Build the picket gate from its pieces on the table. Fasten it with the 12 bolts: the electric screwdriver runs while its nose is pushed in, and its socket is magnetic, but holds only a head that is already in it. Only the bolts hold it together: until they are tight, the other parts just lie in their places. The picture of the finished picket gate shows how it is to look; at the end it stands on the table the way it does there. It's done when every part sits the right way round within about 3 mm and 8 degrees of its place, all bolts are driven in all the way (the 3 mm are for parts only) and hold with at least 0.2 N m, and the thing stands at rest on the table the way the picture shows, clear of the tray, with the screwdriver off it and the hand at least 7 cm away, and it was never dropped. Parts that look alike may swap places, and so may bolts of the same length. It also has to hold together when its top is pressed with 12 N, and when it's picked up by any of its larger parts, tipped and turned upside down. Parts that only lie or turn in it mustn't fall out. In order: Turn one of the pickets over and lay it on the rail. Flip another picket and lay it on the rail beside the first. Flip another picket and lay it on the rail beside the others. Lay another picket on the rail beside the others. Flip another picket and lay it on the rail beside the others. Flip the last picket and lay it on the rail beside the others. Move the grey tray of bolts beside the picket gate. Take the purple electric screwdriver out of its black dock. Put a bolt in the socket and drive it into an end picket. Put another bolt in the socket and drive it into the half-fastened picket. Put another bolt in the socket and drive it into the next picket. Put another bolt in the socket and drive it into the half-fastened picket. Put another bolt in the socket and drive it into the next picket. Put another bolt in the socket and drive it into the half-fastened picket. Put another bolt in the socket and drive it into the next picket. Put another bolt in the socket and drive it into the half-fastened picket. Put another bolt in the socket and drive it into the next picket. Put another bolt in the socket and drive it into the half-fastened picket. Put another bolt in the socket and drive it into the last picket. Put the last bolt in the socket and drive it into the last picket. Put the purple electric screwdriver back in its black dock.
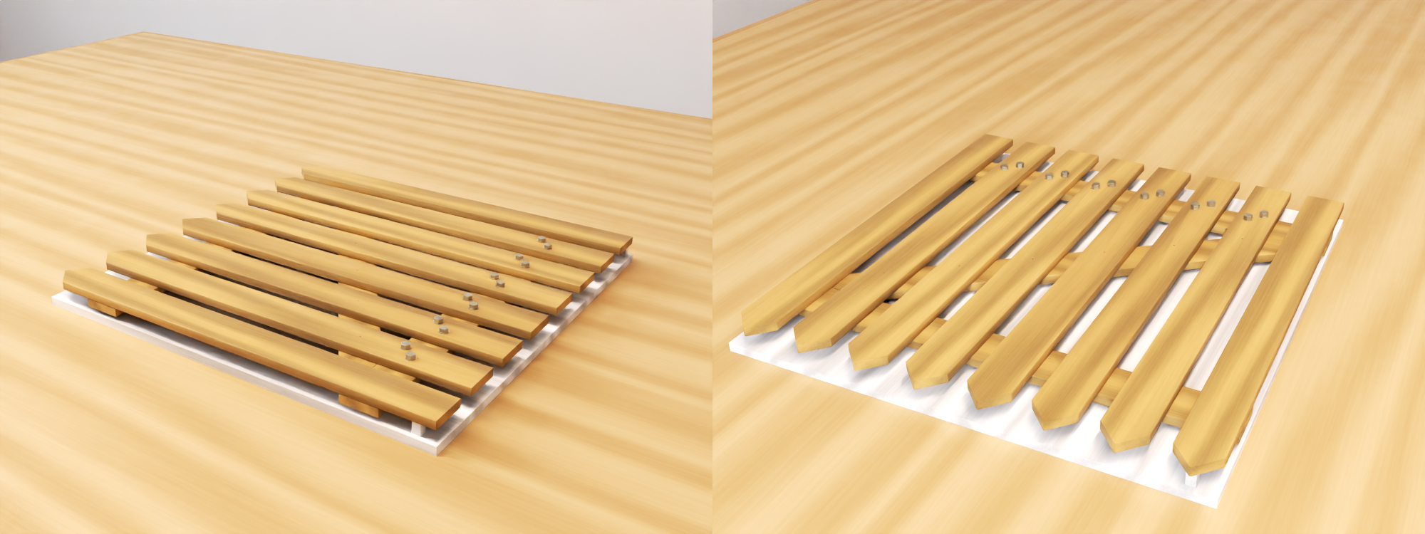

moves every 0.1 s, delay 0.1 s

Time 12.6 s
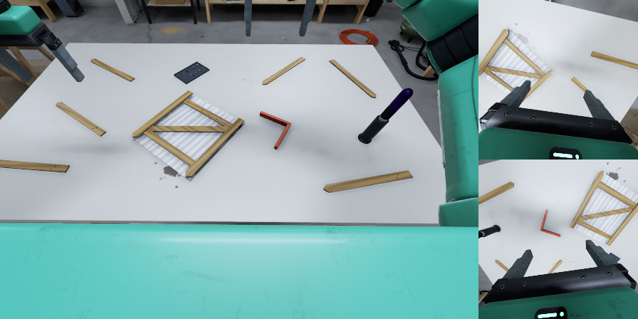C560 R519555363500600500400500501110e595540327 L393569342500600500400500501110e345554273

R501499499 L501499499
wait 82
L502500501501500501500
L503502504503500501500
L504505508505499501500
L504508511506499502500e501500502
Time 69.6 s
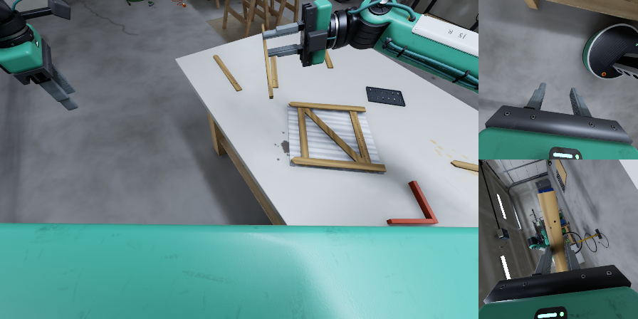C560 R514560358403524500524596482027e638554298 L403576332500600501549501413050e342546266

R541535510481509471500
R542536510482511472500
R542537510482513473500
R543538511483514474500
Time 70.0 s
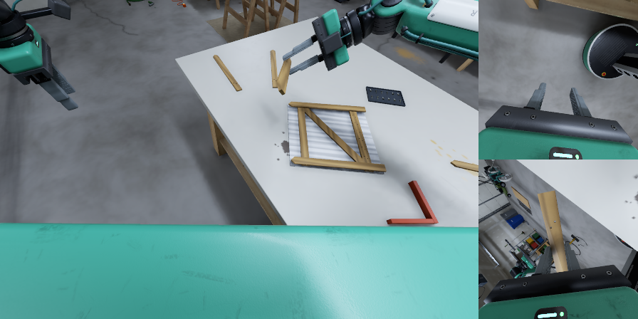C560 R531576363420560500553571454027e640540295 L403576332500600501550501413050e342546266

R544537512484516476500e491477503
R546538511485518477500
R547538511486520477500
R548538512488521477500
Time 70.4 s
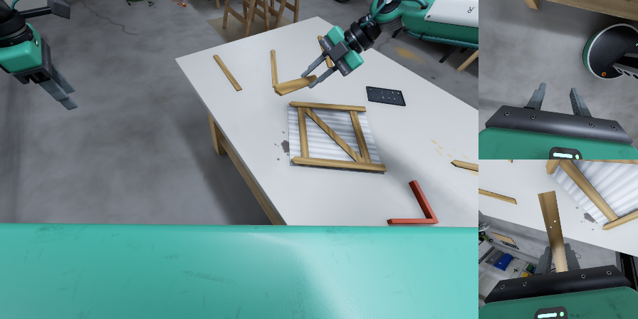C560 R550591368445584500557537427027e637530295 L403575332500600501549501413050e343546266

R548538513490521478500e489495511
R548538513491522479500e492505512
R547538513493523481500e495514511
R546537512495523484500e497517510
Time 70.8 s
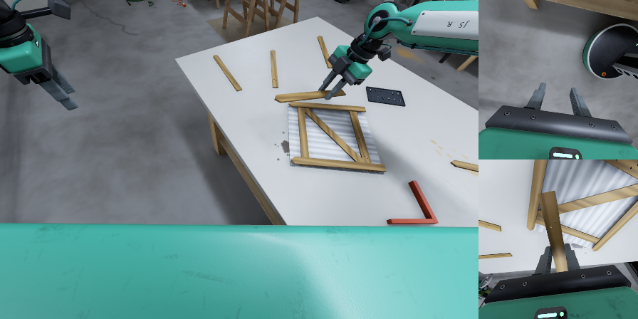C560 R571608374473596500537510408027e634529298 L403576332500600501549501413050e343546266

R544536512496523487500e499521509
R542534512497522489500
R538535511498520490500e497522509
R531532509499517491500
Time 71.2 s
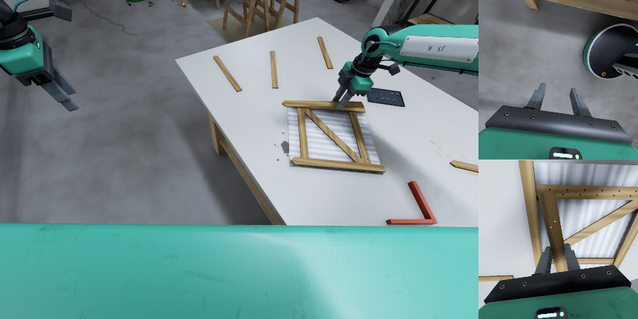C560 R587621379490599499509500400027e634536301 L403576332500600501549501413050e342546266

R522527505500513494500
R513520502500508496500
R506514500
R501508500
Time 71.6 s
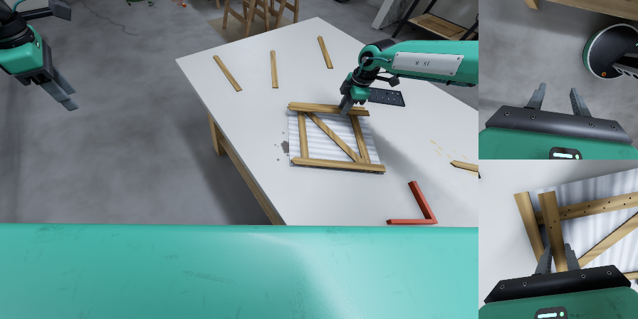C560 R598634382500600499489499401027e633542303 L403576332500600501549501413050e342546266

R499503500
hold
hold
hold
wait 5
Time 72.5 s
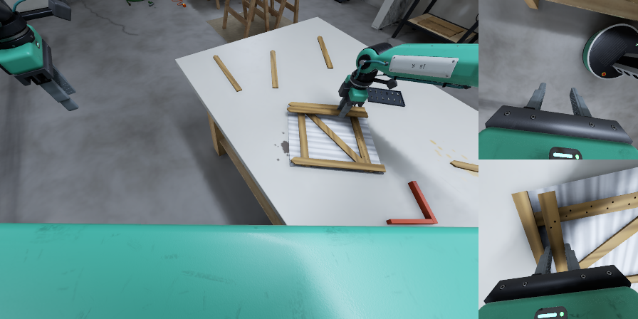C560 R598635382500600499489499401027e632543304 L403576332500600501549501413050e342546266

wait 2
R501500499
R502501500
R503503501
R504504502
R505505501
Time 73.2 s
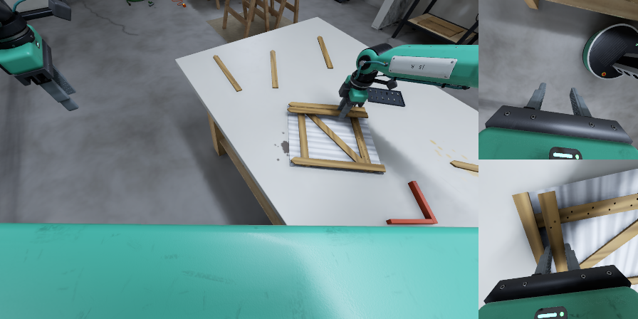C560 R599637382500600499489499401027e632543304 L403576332500600501549501413050e342546266

R505505501
R503505500
R501504500
R500502500
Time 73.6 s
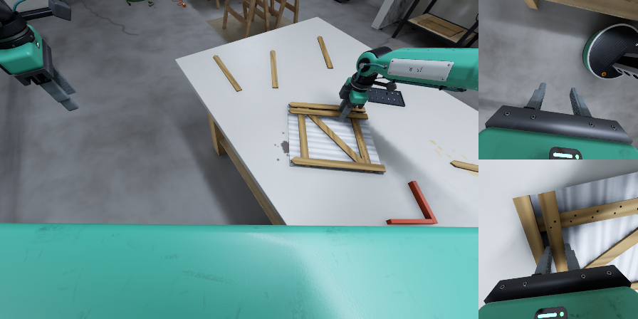C560 R600639383500600499489499401027e632545304 L403576332500600501549501413050e342546266

R500501499
R500500499
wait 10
R501500499
R502500499
hold
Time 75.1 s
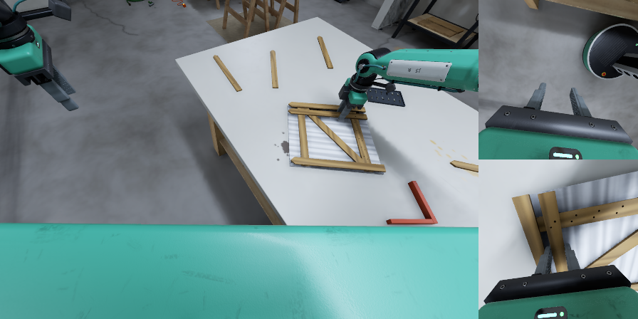C560 R600640383500600499489499401027e632545305 L403576332500600501549501413050e342546266

R502500499500500500505
R501500499500500500503
R501500500
hold
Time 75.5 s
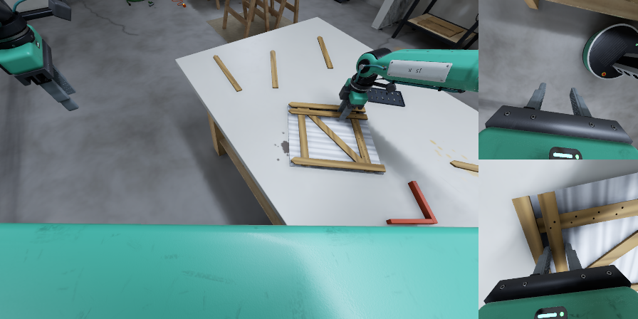C560 R601640383500600499489499401030e632546305 L403576332500600501549501413050e342546266

hold
R500498499
R500497499
R500495499
R500492499
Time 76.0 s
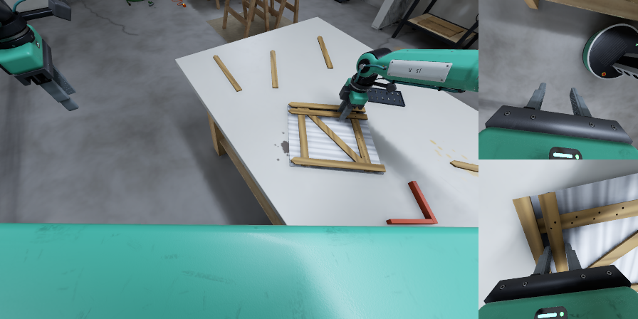C560 R601640383500600499489499401030e632546305 L403576332500600501549501413050e342546266

R500489499
R500487499
R500488499
R499490499
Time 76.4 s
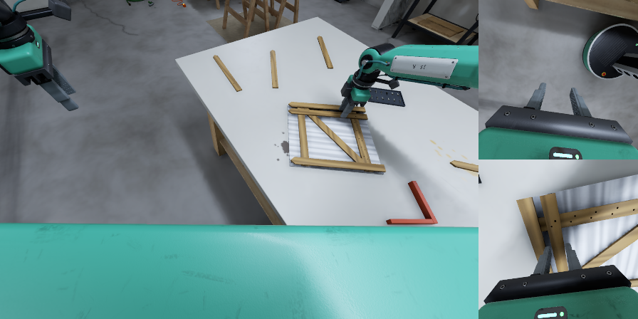C560 R601636383500600499489499401030e632544304 L403576332500600501549501413050e342546266

R499493499
hold
hold
hold
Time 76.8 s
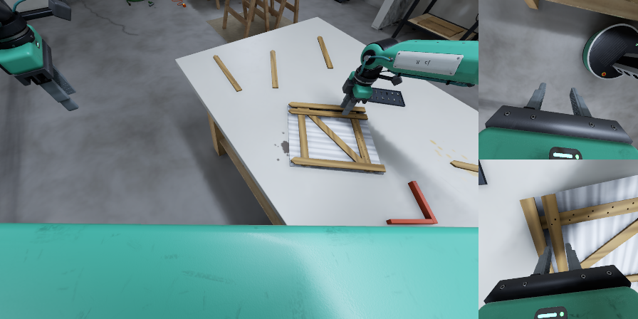C560 R601633383500600499489499401030e633543303 L403576332500600501549501413050e342546266

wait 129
R504499497
R510498495501500500521
R520498490501501500500
R530499484500502500500
R539500478e522509474
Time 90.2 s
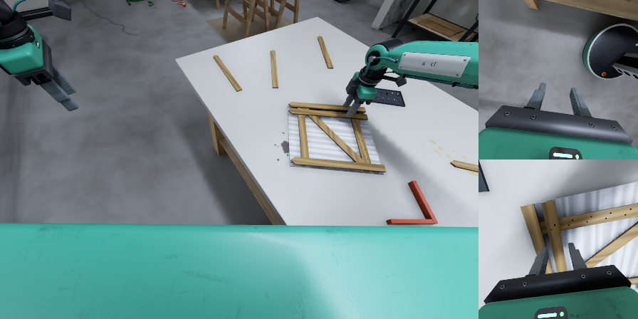C560 R605633381500600500489500401051e636543300 L403576332500600501549501413050e342546266

R546499475500502500500
R551497473500502500500
R550495472500502500500
R549497472500502500500
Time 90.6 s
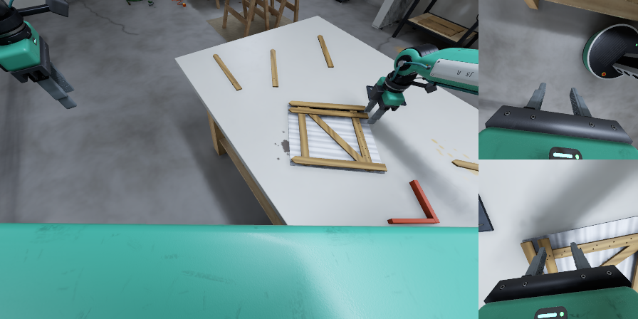C560 R623631372500600500486500401051e646544287 L403575332500600501550501413050e342546266

R549498473500502500500
R550497474500502500500
R549496474500502500500
R548497473500502500500
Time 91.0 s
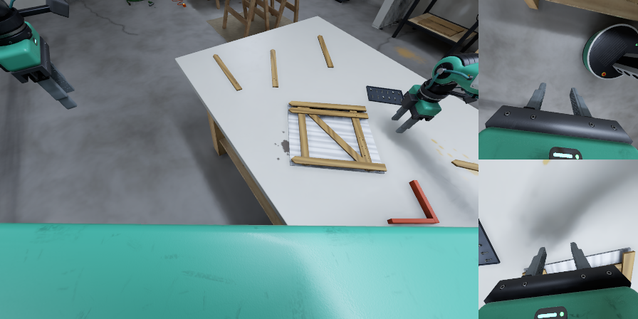C560 R644630361499600500483500401051e654547272 L403575332500600501549501413050e342546266

R548498473500502500500
R549498473500502499500e507503478
R548498473499502499500
R548497473500503500500
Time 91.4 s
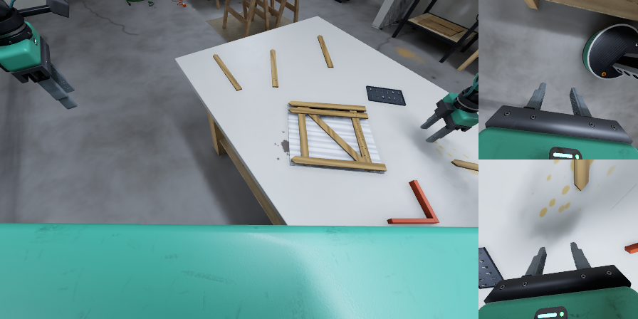C560 R664630350499600500481500402051e658549260 L403575332500600501549501413050e342546266

R547498473500503500500
R548498473
R549497473500502499500
R549497473500502499500e501500493
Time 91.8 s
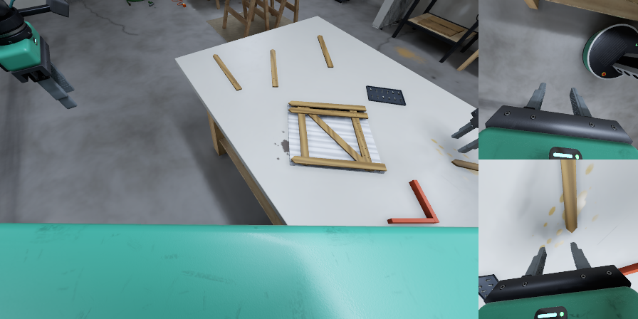C559 R685629339499600500477499403051e660551252 L403575332500600501549501413050e342546266

R548498473500502500500
R548497473500502500500
R549498472500502499500
R546497474500502499500
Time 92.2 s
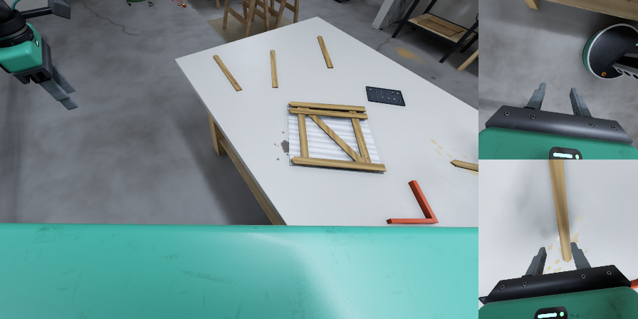C559 R705629328498600500474499403051e660553250 L403575333500600501549501413050e342546266

R541497477500502499500
R531497482
R520498488
R510498494
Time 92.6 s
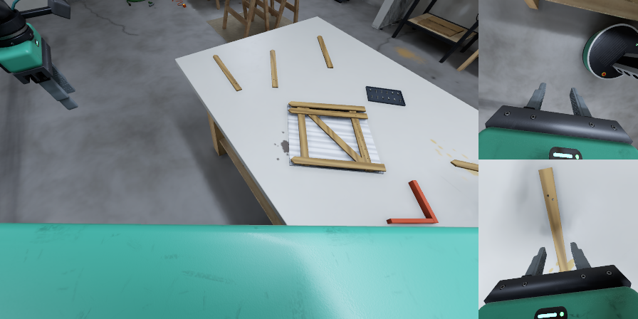C559 R722629319499600500472500404051e660553254 L403575333500600501549501413050e342546266

R503498497
hold
hold
R499498499500501500500
